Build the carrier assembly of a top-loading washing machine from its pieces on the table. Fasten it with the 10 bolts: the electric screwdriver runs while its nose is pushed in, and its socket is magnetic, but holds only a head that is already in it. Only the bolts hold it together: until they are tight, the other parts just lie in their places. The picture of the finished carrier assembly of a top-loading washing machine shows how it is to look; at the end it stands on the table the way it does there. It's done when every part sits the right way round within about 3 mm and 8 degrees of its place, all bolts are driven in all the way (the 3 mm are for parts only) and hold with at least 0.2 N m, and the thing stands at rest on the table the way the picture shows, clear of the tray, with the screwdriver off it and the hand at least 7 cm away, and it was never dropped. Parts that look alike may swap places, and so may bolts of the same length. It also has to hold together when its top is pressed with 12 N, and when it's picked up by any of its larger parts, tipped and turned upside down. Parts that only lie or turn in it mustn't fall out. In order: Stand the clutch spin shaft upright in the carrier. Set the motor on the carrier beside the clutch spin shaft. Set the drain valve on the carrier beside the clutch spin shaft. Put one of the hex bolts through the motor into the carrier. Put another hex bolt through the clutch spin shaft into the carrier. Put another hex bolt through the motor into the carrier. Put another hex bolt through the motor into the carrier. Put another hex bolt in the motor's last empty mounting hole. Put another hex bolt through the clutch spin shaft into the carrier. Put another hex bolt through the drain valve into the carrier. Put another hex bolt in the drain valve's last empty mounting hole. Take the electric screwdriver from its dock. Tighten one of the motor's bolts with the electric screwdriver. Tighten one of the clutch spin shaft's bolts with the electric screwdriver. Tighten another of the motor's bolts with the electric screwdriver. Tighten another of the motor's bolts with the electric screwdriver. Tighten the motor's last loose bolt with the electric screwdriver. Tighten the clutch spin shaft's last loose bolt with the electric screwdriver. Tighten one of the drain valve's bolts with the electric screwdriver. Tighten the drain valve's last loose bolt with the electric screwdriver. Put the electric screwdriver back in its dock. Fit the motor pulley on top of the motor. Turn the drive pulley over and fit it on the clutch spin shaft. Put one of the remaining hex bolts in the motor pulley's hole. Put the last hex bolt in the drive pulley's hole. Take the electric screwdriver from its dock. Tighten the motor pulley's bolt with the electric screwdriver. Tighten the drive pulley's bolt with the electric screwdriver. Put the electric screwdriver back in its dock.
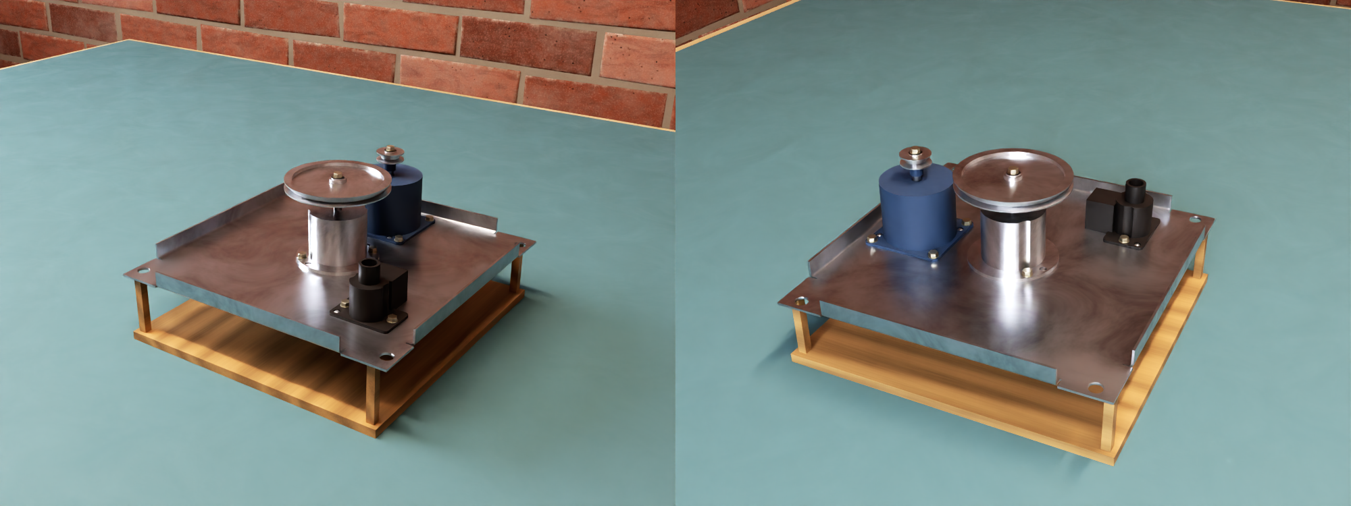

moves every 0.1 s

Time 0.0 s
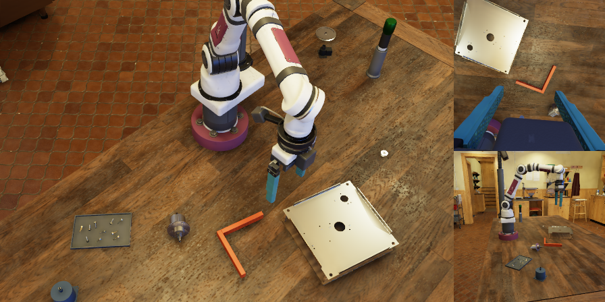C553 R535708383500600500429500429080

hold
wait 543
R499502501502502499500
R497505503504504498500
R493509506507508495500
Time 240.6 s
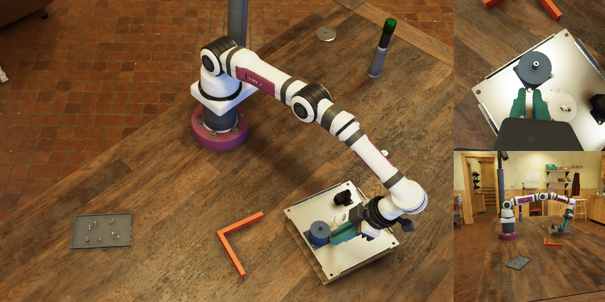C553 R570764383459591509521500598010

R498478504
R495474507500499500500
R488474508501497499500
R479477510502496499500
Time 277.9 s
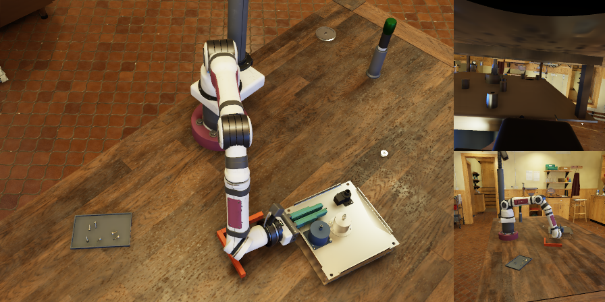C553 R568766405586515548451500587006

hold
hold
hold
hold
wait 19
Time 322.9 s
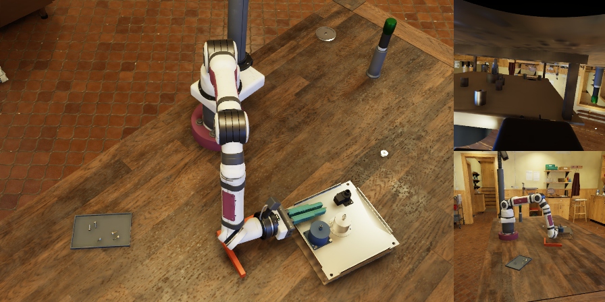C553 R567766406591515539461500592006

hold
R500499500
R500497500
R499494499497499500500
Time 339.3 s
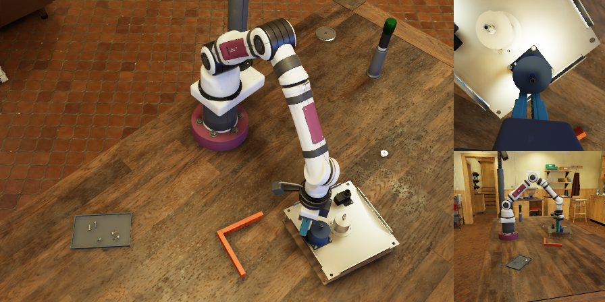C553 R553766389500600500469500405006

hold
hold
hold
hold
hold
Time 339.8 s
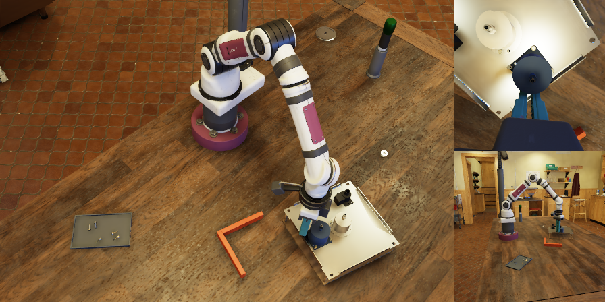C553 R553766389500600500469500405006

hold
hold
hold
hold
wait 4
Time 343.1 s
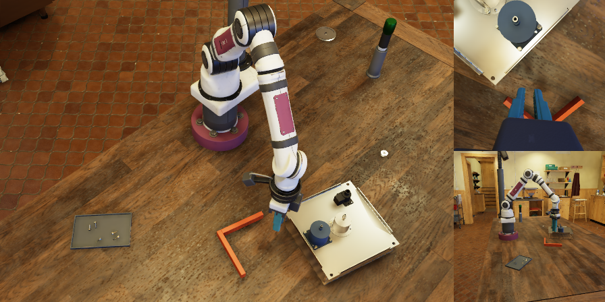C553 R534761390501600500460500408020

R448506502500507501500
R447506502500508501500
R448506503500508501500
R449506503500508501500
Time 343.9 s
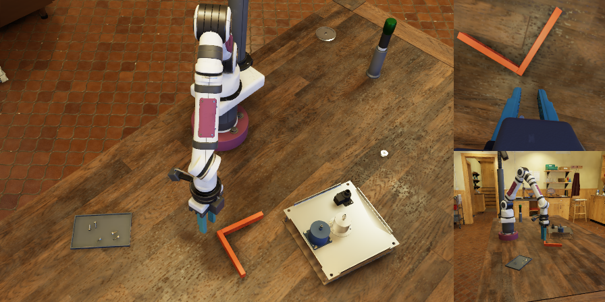C553 R491766391502600500442501419025

R449507501500508502500
R448507500500508502500
R447507501500508501500
R447507502500508501500
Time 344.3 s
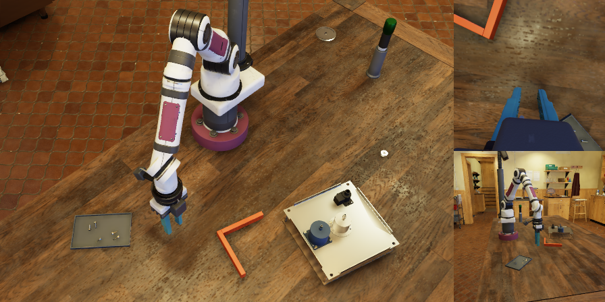C553 R470769392502600500433501426025

R447507502500508502500
R448506501500507502500
R450506501500507501500
R454507501500507501500
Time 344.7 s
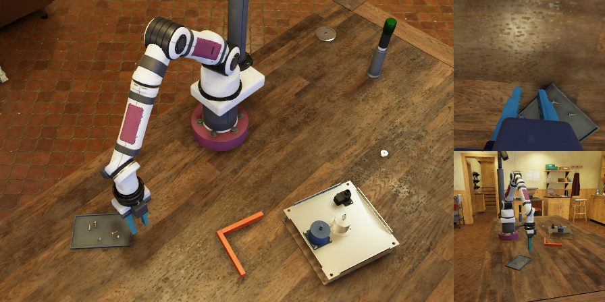C553 R449771393502600500425501434025

R461508501500506502500
R468509501500505502500
R478510500
R487509500500502501500
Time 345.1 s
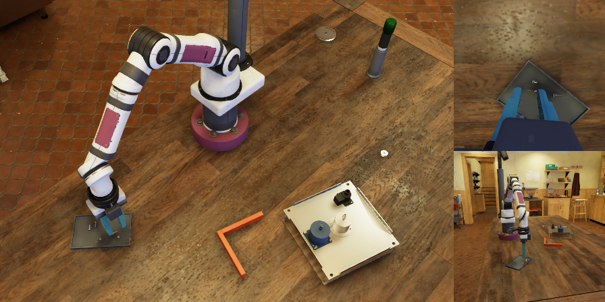C553 R435775393501600500421501439025

R495507500
R498505500
R500503500
hold
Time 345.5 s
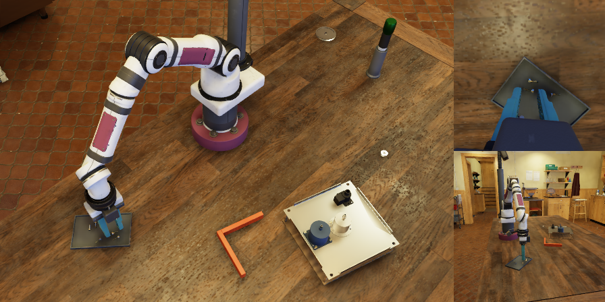C553 R434777393500600500420500440025

hold
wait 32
R500501500500501500500
R500502499500503500500
R500504499500504500500
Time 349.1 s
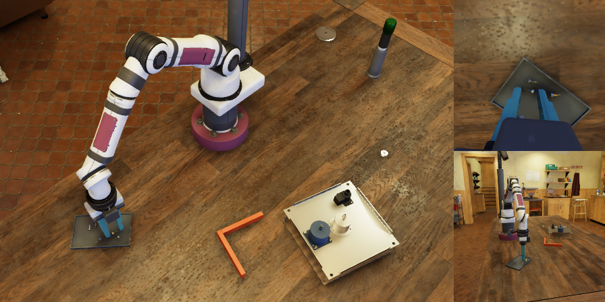C553 R434778393500600500419500442025

R501505500500504500500
R501505500500504500500
R500504500
hold
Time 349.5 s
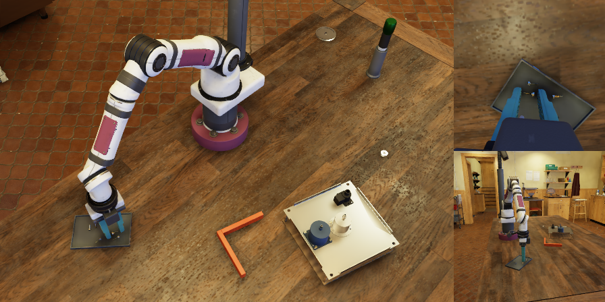C553 R434780393500600500416500446025

hold
R500500500500500500493
hold
hold
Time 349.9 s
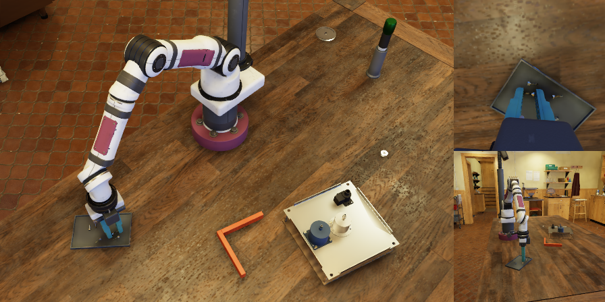C553 R434780393500600500416500446018

R500500500500500500493
hold
hold
hold
R500500500500500500494
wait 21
R500499500
R500497500
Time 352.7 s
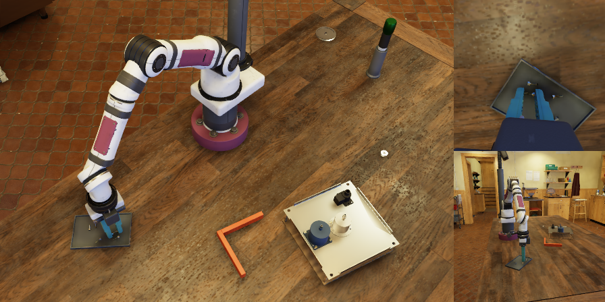C553 R434780393500600500416500446016

R503494501
R508491501
R515489501501502500500
R523488502501504500500
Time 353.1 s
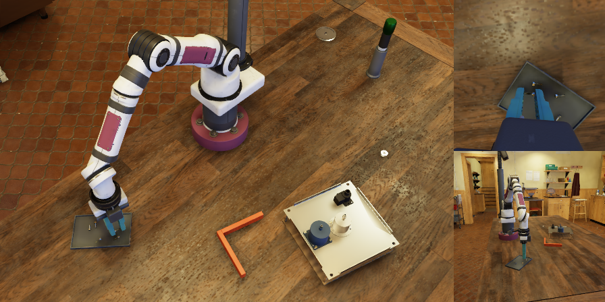C553 R438776393500600500415500447016

R532488503500506500500
R542491503500507499500
R549494503500508499500
R553496504500509499500
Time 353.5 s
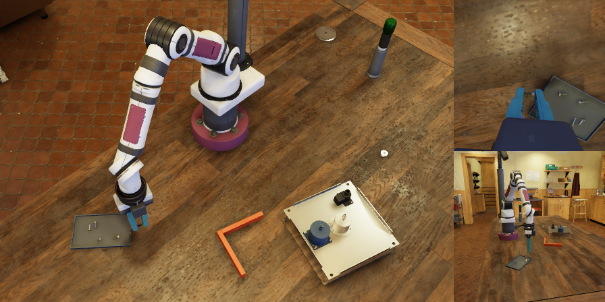C553 R454772394499600500411499455016

R554496504500510499500
R554495504501510498500
R554494504501509498500
R554493504500509498500
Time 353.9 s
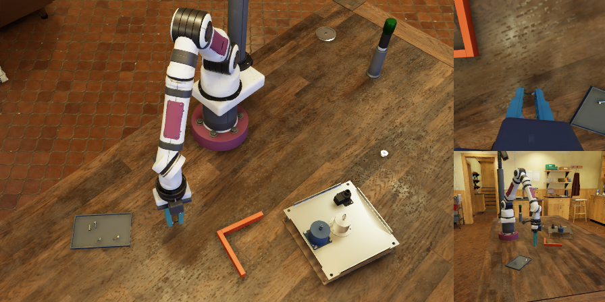C553 R476770396499600500405499468016

R554494504500509498500
R555494505500510498500
R557495505500510498500
R558496506500509498500
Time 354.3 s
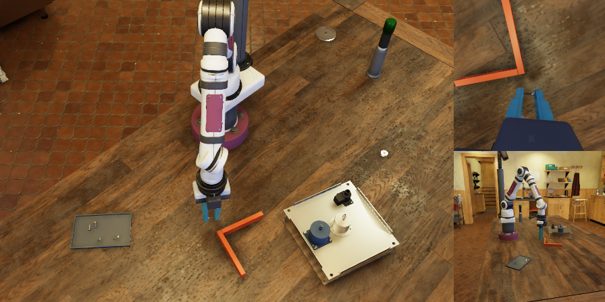C553 R499768398499600500402499481016

R558496506500509498500
R556496505501509498500
R556496505501509498500
R555496505500509498500
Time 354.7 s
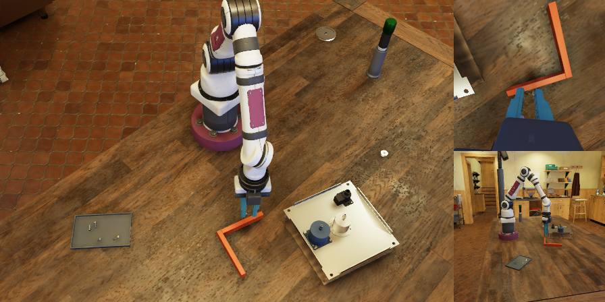C553 R522766400499600500400499494016

R554496506500509498500
R551496505500509498500
R544499504500508498500
R536502503501506498500
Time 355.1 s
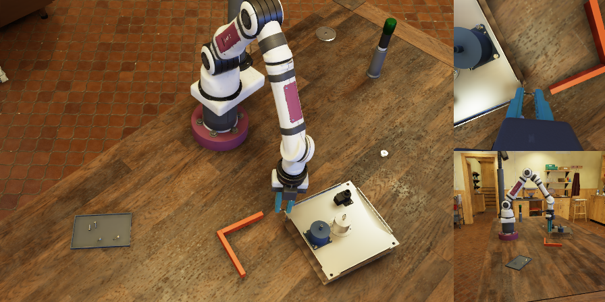C553 R543764403499600499400499506016

R526505502501504499500
R517506501500503499500
R509507500
R503507500
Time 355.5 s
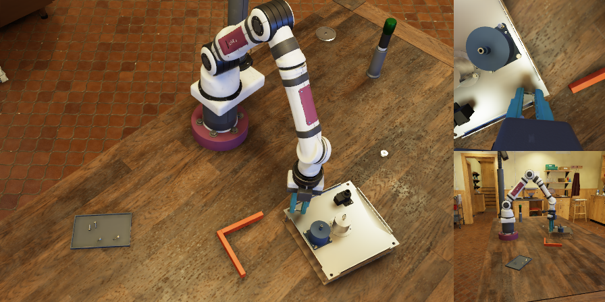C553 R551767403500600500401500510016

R501505500
R500503499
hold
hold
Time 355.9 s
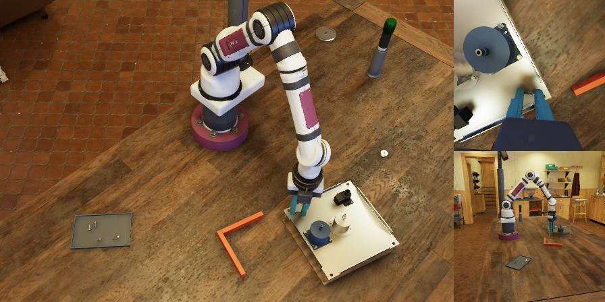C553 R551768403501600500401501510016

R500500500500500500514
R500500500500500500507
hold
hold
hold
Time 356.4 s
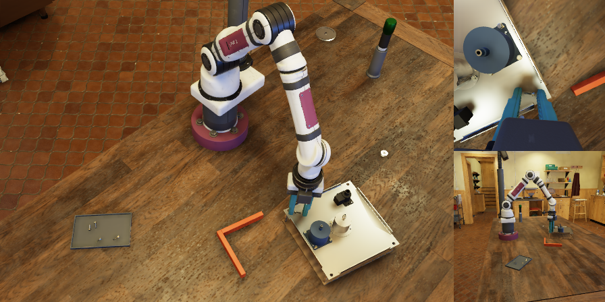C553 R551768403501600500401501510023

R500498500
R500496500501502500500
R500493501503505499500
R499493501507511498500
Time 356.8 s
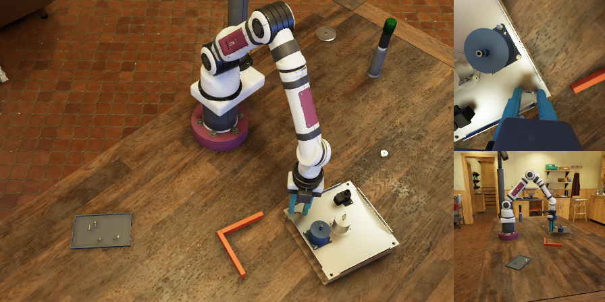C553 R551767403501600502401501514023

R497494501511518497500
R497496501514523495500
R499497502515526493500
R500498501516527492500
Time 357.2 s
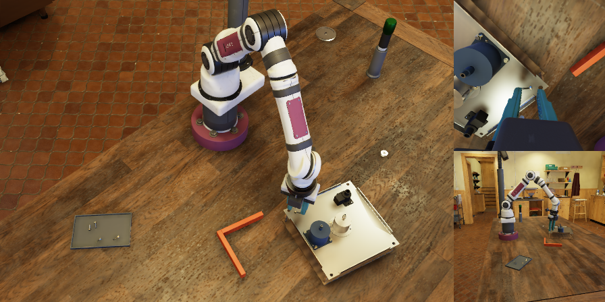C553 R550765404511598518410502544023

R501499500515527490500
R501499500514527489500
R501499500512527487500
R501499500511527486493
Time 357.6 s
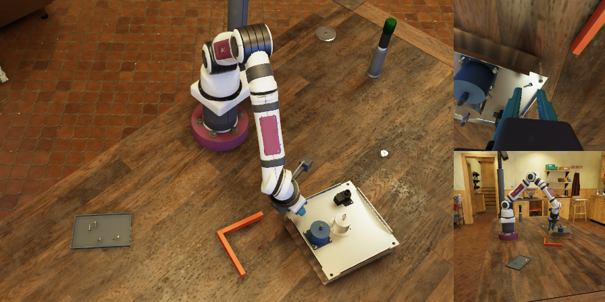C553 R550764404532590529431502572023

R501499500510528485500
R501499500508527485500
R501499500507527484497
R501500500506527483500
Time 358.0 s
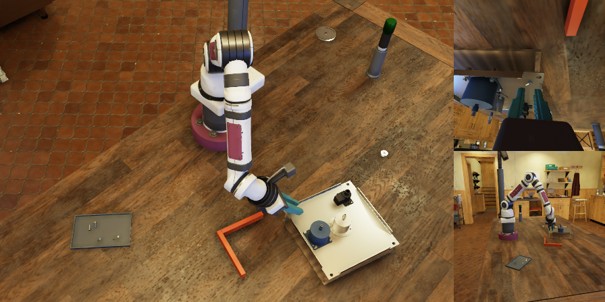C553 R551764404564574519469502595013

R501500499504527482500
R500501498502524480500
R499502499501519478500
R499502499500514475500
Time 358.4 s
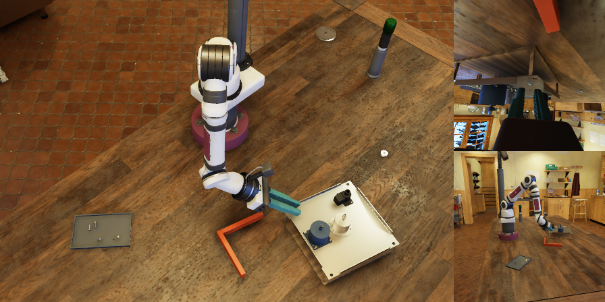C553 R551764403586551496504501600013

R499503499499507473500
R499503499498503475500
R499503500498501481500
R499502501498500488500
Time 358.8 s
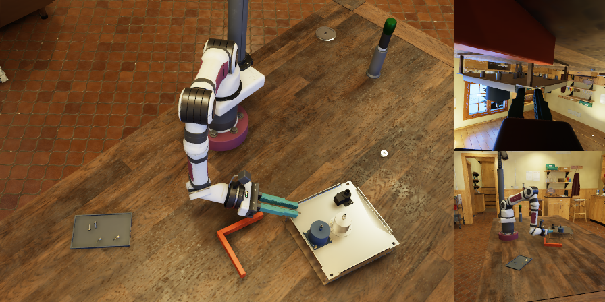C553 R551765403597519489511500599013

hold
hold
hold
hold
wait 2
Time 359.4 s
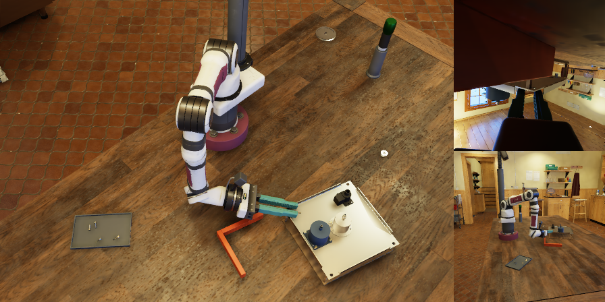C553 R551765403598515489511500599013

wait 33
R500500500500499500500
R500501500500498500500
R500503500
R500503500500499500500
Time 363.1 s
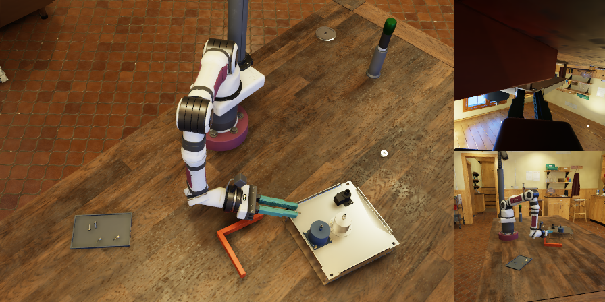C553 R550766403598515491509500600013

hold
hold
R500501500500500500495
hold
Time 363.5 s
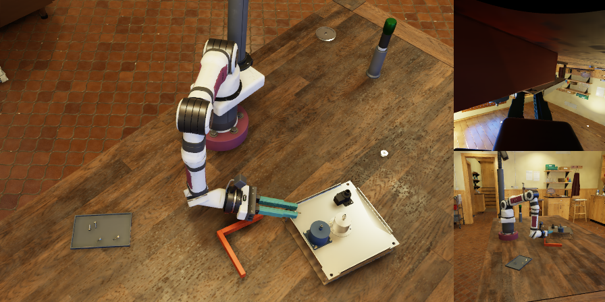C553 R550766403599515492508500600010

R500500500500500500496
R500500500500500500497
hold
hold
hold
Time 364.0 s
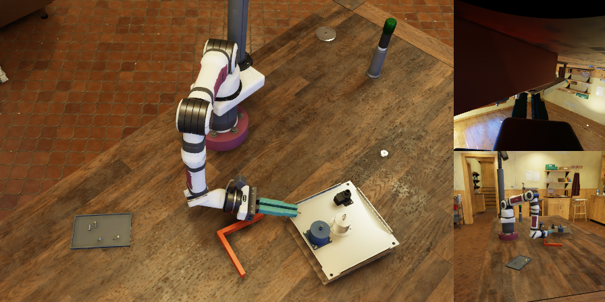C553 R550766403599515492508500600006

hold
hold
hold
hold
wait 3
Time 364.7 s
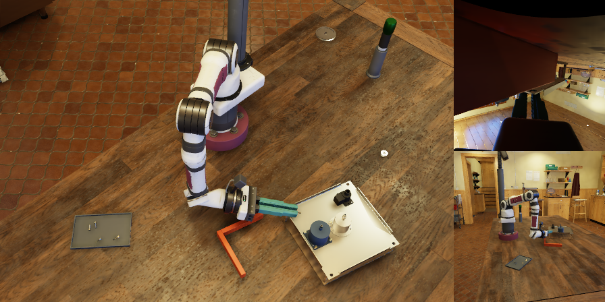C553 R550766403599515492508500600006

hold
hold
hold
hold
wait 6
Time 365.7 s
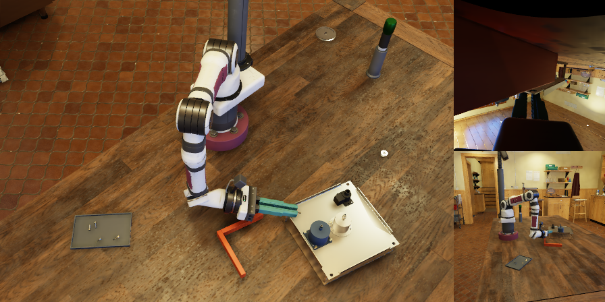C553 R550766403599515492508500600006

hold
hold
hold
hold
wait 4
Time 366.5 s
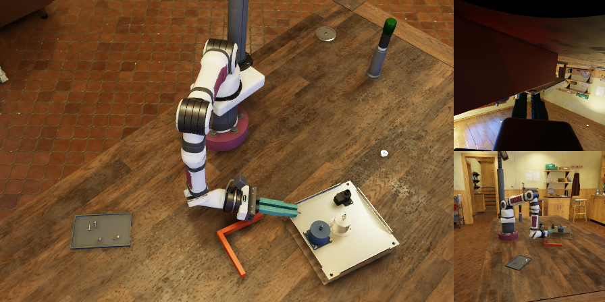C553 R550766403599515492508500600006

hold
hold
hold
hold
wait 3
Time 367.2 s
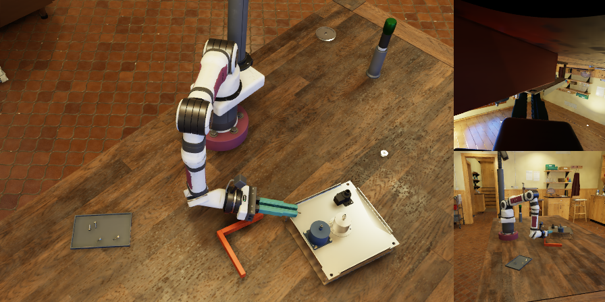C553 R550766403599515492508500600006

hold
hold
hold
R500498500
R501496500
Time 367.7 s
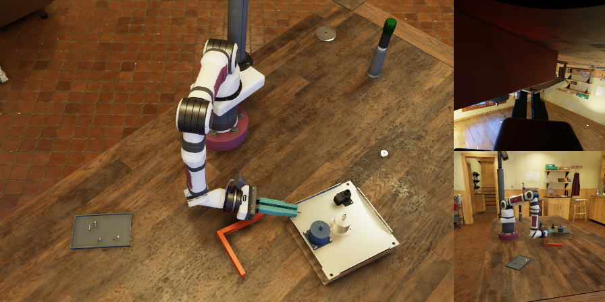C553 R550766403599515492508500600006

R502493500502497501500
R504490500505494502500
R508487500508490504500
R511486501511485507500
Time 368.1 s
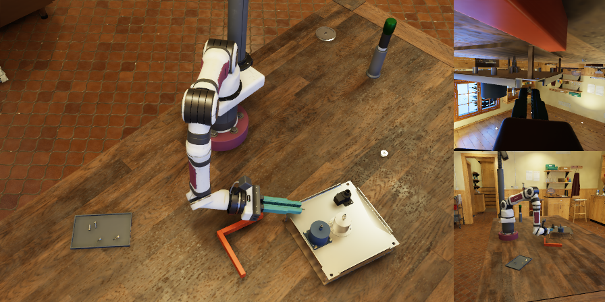C553 R553761403598520504498492600006

R515485501515481511500
R517486500518478515500
R519487500518478520500
R520487499516479524500
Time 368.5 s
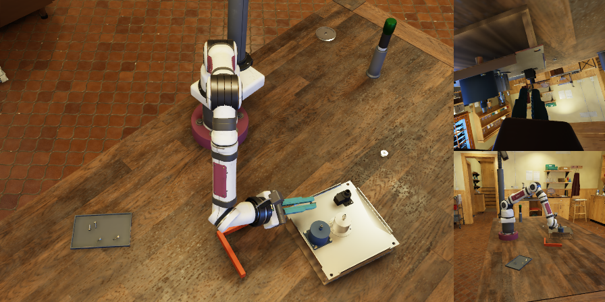C553 R560756404584537540473464589006

R520487498512483529500
R519488496508486533500
R519488494503490535500
R519489492498494535500
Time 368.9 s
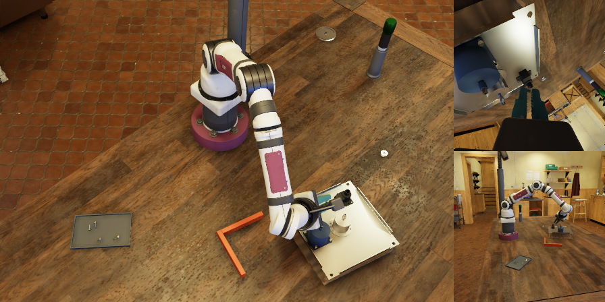C553 R569750402548566558480444580006

R519490491491499534500
R519493489485503533500
R521498487480508529500
R522502486476511525500
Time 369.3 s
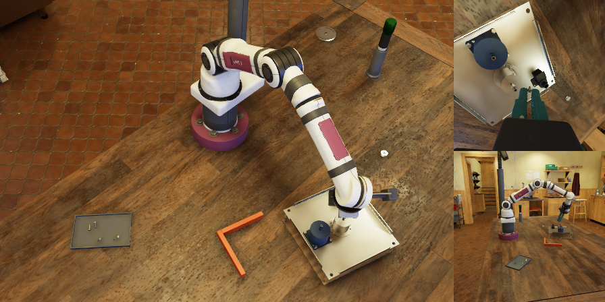C553 R577748397515591538508461592006

R521510486475512519500
R519516487476512513500
R515521490480511507500
R510522492484508504500
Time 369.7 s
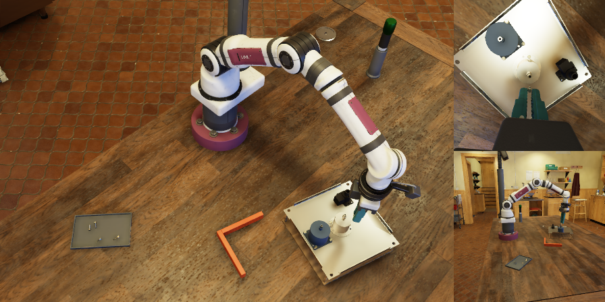C553 R584755392501600507527493596006

R505520495490505502500
R501517498495503500500
R498513500
R498508501
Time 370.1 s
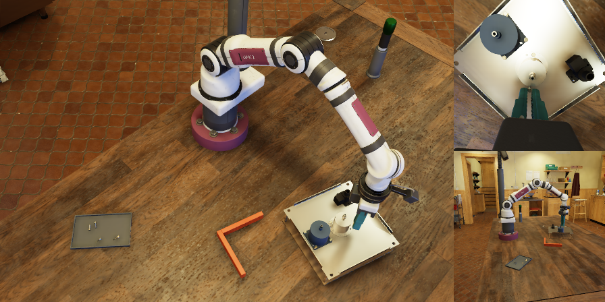C553 R585761391500600500531500595006

hold
hold
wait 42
R500501500
R499503500
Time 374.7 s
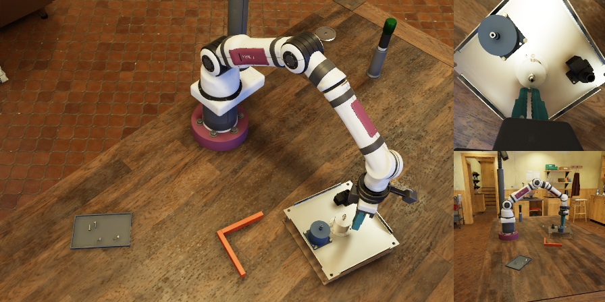C553 R585762391500600500531500595006

R499504500
R499504500
R499504501
R499504501
